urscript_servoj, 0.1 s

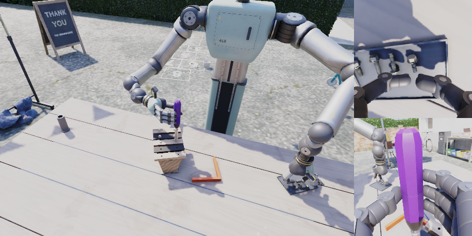R joints 7 35 -1 95 -63 29 114, 538 -157 272, 35 94 0, 94 -35 2, 21, tips 0 -21 144, 23 18 146, 0 18 146, -23 17 146. L joints 73 50 -106 79 -65 -10 -130, 504 404 23, -5 12 -99, 34 -93 -13, 5, tips 0 12 129, 23 -102 129, 0 -10 130, -23 -101 131. Torso joints 805. Base. Camera 1213 66 807, -75 -24 -61, -33 94 3
servoj([0.1188, 0.6175, -0.0230, 1.6567, -1.0934, 0.5006, 1.9862]) # right
rq_move(213) # right
set_thumb([0.000, -0.021, 0.144]) # right
set_index([0.023, 0.018, 0.146]) # right
set_middle([0.000, 0.018, 0.146]) # right
set_ring([-0.023, 0.017, 0.146]) # right
servoj([1.2740, 0.8664, -1.8571, 1.3767, -1.1339, -0.1754, -2.2682]) # left
rq_move(245) # left
set_thumb([0.000, 0.012, 0.129]) # left
set_index([0.023, -0.102, 0.129]) # left
set_middle([0.000, -0.010, 0.130]) # left
set_ring([-0.023, -0.101, 0.131]) # left
set_torso([0.805])
set_base([0.000, 0.000, 0.0000])

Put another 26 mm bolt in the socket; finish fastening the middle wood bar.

servoj([0.1178, 0.6168, -0.0337, 1.6406, -1.0931, 0.5024, 1.9712]) # right
rq_move(243) # right
set_thumb([0.000, 0.010, 0.129]) # right
set_index([0.023, 0.000, 0.139]) # right
set_middle([0.000, 0.000, 0.140]) # right
set_ring([-0.023, -0.001, 0.139]) # right
servoj([1.2738, 0.8637, -1.8573, 1.3722, -1.1343, -0.1737, -2.2694]) # left
rq_move(246) # left
set_index([0.023, -0.103, 0.129]) # left
set_ring([-0.023, -0.104, 0.128]) # left
set_base([0.000, 0.000, -0.0001])
